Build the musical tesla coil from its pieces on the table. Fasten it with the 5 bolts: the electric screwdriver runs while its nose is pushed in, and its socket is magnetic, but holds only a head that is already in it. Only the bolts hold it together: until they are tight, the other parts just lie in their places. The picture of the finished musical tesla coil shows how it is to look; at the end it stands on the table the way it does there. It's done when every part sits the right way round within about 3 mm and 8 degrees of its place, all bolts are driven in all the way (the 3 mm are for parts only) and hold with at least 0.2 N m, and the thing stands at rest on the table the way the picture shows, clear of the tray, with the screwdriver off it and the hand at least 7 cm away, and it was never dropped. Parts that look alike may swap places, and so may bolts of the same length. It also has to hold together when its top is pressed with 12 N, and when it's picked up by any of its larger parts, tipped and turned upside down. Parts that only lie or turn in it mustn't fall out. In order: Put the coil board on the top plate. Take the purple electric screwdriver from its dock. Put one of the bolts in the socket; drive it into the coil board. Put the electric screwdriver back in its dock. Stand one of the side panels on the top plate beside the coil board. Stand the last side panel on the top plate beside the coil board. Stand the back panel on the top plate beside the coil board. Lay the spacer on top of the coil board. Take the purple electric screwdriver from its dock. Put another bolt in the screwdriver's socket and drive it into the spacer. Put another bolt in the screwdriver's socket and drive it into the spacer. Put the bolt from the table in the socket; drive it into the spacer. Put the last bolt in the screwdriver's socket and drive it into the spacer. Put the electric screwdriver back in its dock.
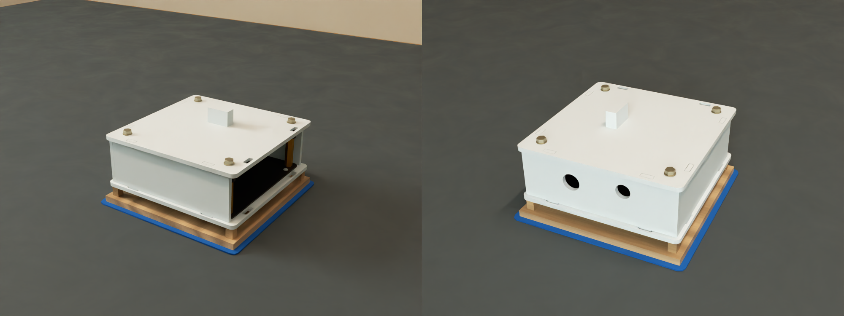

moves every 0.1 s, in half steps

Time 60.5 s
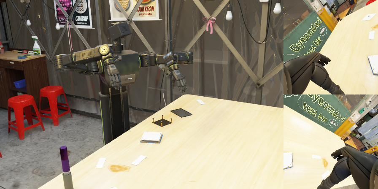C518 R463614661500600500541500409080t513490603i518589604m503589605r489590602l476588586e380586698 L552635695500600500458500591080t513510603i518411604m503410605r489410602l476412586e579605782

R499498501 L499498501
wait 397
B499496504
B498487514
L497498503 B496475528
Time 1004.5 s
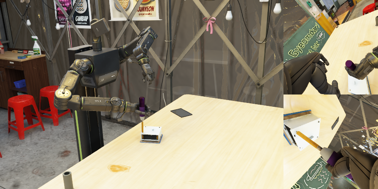C518 R506660661584526452547510587000t511540600i517539604m503537602r490538602l477541591e388626648 L506619677500600500457500590031t513491591i513431592m506464563r492466556l482467550e513560771

hold
R500498503
Ri498478486
hold
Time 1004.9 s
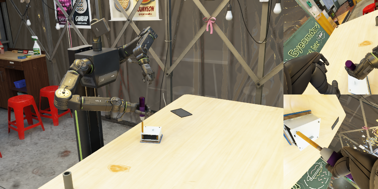C518 R506660661583526452547510587000t511540600i517539604m503537602r490538602l477541591e389626648 L506619677500600500457500590031t513491591i513431592m506464563r492466556l482467550e513560771

Rl501499500
hold
hold
Rl501498499
hold
hold
hold
Rl501500500
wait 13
Rl500499500
hold
hold
hold
hold
hold
Rl502498499
hold
hold
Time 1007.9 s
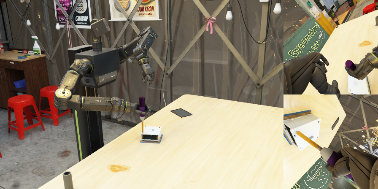C518 R506660661583526452547511587000t511540600i517539604m503537602r490538602l477540592e389626648 L506619677500600500457500590031t513491591i513431592m506464563r492466556l482467550e513560771

Rl501499500
Rl501500500
hold
Rl501499500
hold
hold
Rl502498499
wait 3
Rl500499500
R498498504 L499502501
L494508497
Rl502498499 L489520488
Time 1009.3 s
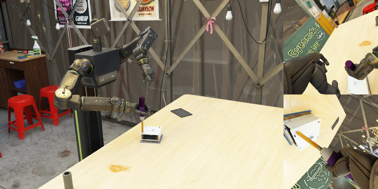C518 R506660661583526452547511587000t511540600i517539604m503537602r490538602l476540592e389626648 L506620677500600500456500590031t513491591i513431592m506464563r492466556l482467550e513561771

L482532478
Rl503498499 L478544468
L472552461
Rl501499500 L470554459e489546447
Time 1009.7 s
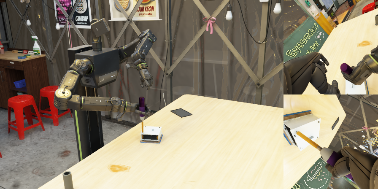C518 R506660661583526452547511587000t511540600i517539604m503537602r490538602l478539591e389626648 L502627671500600500457500590031t513491591i513431592m506464563r492466556l482467550e511564765

L470554462e496556452
L476550471e503562462
Rl502498499 L484548482e509562472
L492542491e512556483
